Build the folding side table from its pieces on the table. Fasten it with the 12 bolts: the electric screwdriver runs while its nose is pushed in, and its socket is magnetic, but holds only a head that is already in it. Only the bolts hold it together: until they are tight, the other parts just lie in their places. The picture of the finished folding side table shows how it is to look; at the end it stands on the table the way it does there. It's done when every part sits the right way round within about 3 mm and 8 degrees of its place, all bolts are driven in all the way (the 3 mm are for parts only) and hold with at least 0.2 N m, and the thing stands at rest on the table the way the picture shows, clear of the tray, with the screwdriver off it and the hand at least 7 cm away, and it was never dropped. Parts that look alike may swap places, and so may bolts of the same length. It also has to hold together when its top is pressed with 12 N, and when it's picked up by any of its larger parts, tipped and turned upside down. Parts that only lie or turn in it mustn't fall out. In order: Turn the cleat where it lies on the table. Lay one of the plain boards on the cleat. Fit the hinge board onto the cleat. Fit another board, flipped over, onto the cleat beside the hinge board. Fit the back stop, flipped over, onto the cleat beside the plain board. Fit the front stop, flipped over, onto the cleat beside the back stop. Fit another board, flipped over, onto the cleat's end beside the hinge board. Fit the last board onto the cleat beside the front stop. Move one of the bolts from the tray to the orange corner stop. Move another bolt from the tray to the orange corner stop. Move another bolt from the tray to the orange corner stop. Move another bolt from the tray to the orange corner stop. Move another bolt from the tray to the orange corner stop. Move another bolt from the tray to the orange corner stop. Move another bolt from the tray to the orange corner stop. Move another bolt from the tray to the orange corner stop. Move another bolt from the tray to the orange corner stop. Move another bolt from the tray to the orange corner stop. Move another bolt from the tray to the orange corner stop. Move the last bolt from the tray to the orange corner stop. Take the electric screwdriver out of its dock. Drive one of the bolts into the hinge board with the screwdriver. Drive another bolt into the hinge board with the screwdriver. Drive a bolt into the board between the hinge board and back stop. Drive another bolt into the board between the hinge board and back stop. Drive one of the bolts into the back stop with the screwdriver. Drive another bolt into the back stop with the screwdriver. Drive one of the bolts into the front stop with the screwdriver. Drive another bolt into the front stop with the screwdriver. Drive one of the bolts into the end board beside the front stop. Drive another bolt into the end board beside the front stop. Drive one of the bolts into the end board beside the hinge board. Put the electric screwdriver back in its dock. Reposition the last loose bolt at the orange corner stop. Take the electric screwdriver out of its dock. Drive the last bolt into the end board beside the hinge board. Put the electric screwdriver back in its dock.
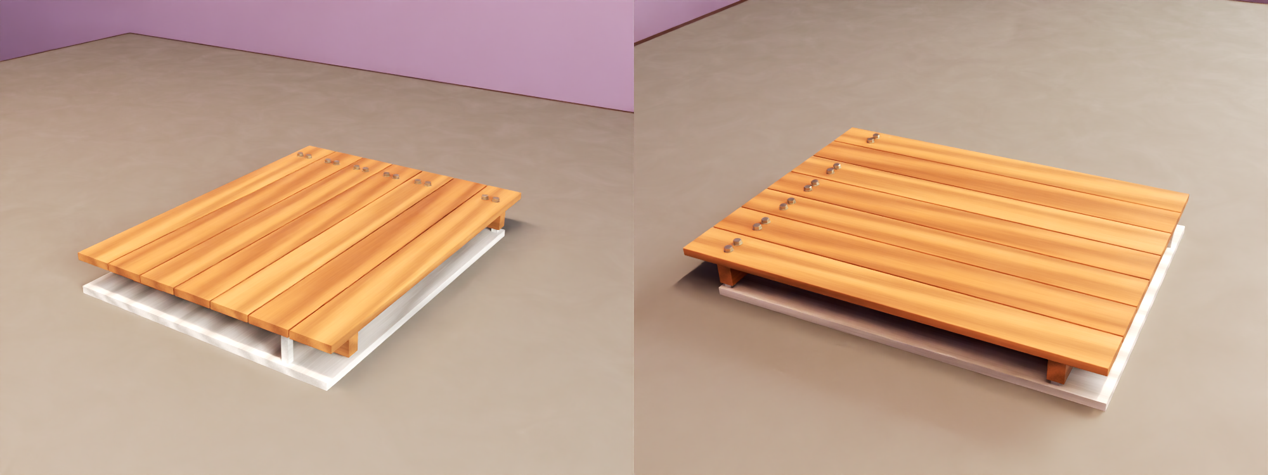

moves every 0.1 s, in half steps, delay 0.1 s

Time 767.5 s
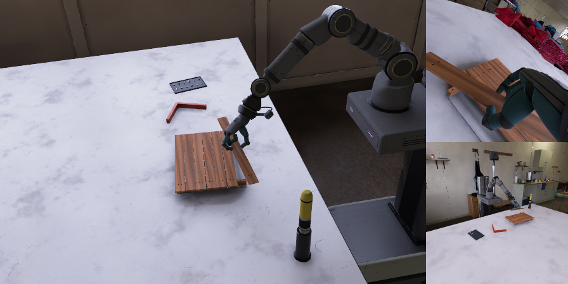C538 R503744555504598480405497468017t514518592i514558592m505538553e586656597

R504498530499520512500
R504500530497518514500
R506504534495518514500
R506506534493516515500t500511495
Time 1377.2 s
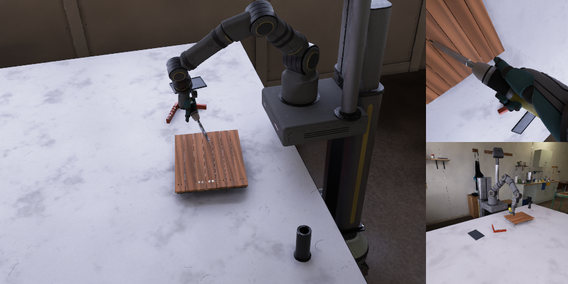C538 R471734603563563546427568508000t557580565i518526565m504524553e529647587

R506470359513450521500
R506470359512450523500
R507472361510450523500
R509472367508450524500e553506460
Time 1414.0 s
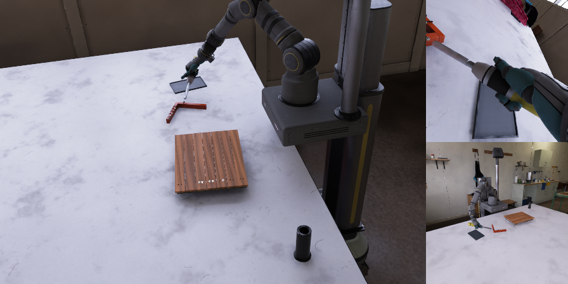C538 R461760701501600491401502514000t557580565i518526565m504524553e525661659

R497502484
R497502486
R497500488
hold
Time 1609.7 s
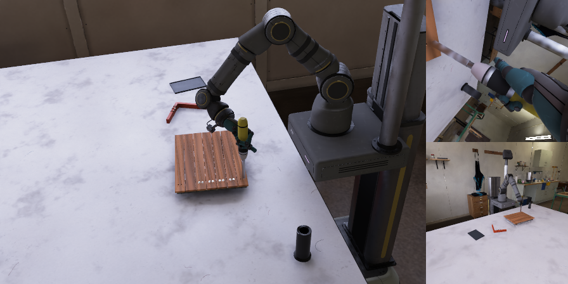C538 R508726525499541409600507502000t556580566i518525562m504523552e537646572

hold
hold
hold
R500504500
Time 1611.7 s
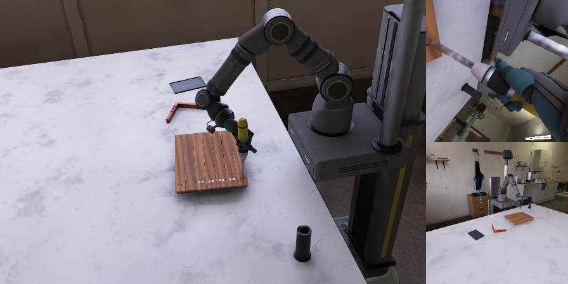C538 R508727525499541409600507502000t556580566i518525562m504523552e537647572

R500504502
hold
hold
hold
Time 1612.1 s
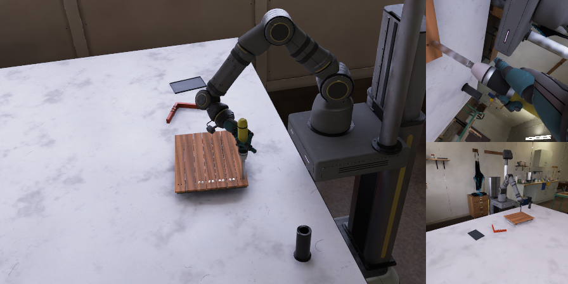C538 R508727525499541409600507502000t556580566i518526562m504523552e537647572

hold
hold
Re499502478
hold
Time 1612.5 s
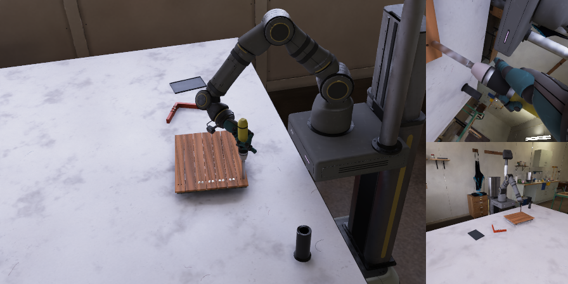C538 R508727525499541409600507502000t556580566i518526563m504523552e537647572

hold
hold
hold
hold
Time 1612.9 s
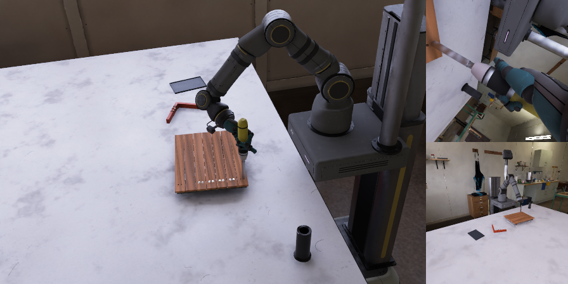C538 R508727525499541409600507502000t556580566i518526563m504523552e537647569

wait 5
R498502502
R498496502
R498492506496500500500
R501490522484500501500
R503490538470500502500
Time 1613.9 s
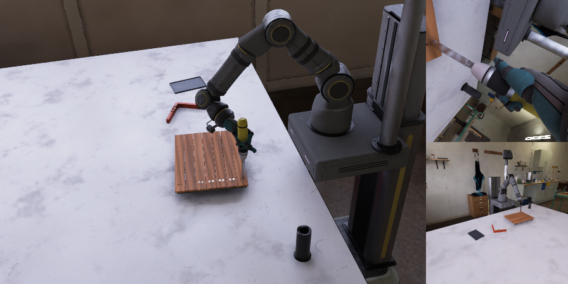C538 R508726526499540408600507502000t557580566i518526563m504523552e537647569

R504492552460502503500
R504494556456500503500
R504496558456500503500
R504500556456500503500
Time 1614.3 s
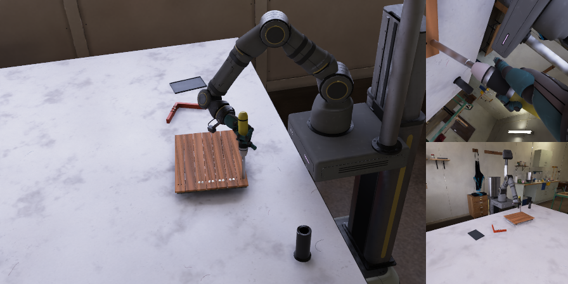C538 R508725532498521402600509500000t557580566i518526563m504523552e535649573

R504502554460500503500
R503504546466500502500
R502500534476500502500
R501496522486500501500e494516526
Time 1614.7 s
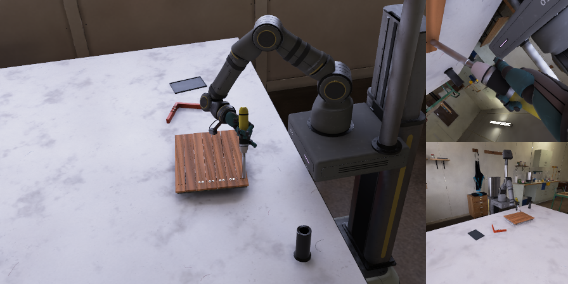C538 R509724540498500400599510498000t557580566i518526563m504523552e531655580

R501488514
R501482510
R501472510e513486513
R501470510500500500500
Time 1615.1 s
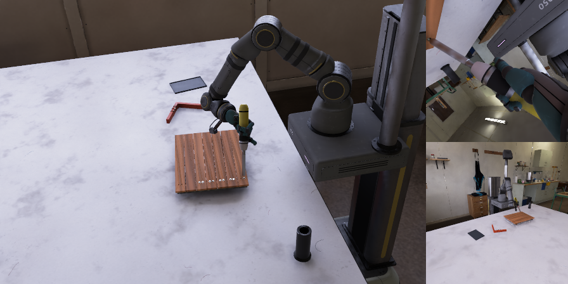C538 R509722542498496400599510497000t557580566i518526563m504523552e531656583

R501476508
hold
hold
hold
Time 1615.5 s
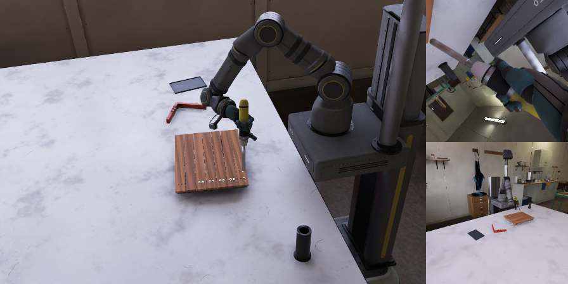C538 R509719543498495400599510497000t557580566i518526563m504523552e532654584

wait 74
R496496506504498502500
R493492517510496503500
R488488533520492505500
R483486549533488508500
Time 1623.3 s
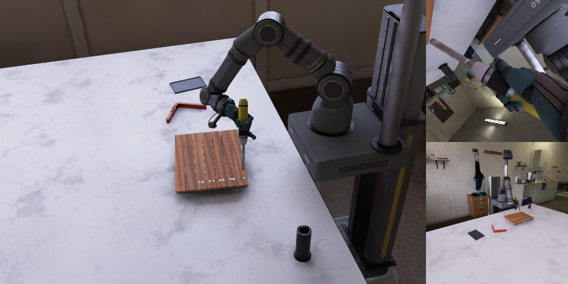C538 R508719545499499400599512499000t557580566i518526563m504523552e533653584

R480488563541484509500
R479492572545482511500
R477498574547480513500
R477502576547480515500
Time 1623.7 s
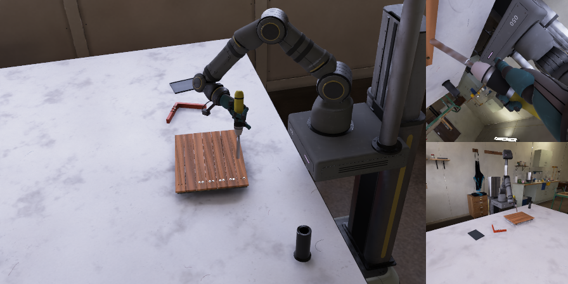C538 R506718554506518402598515509000t557580566i518526563m504523552e534651583

R477506574547478515500
R477508574547478517500
R477512574545478517500
R477514576545476519500
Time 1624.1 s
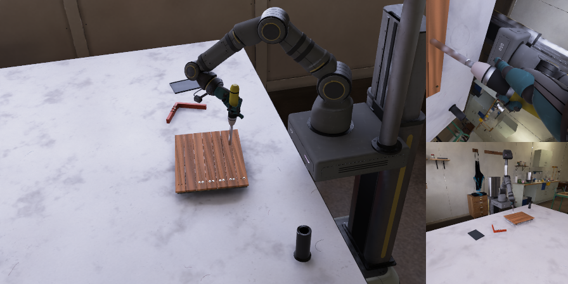C538 R503720567515544412595519526000t557580566i518526563m504523552e535650582

R477520578546476521500
R477524580548474523500
R476528582548472525500
R476530584548470525500
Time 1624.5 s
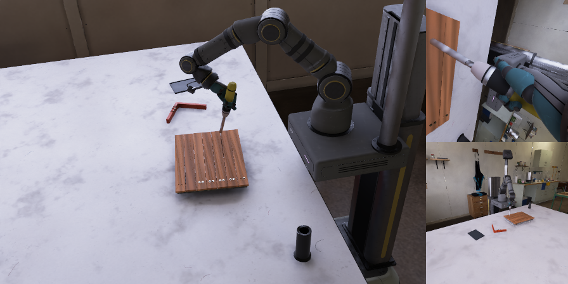C538 R500724578520563425589521541000t557580566i518526563m504523552e535650581

R474534588548468527500
R474538592548466529500
R472544596546462531500
R471550600546460533500
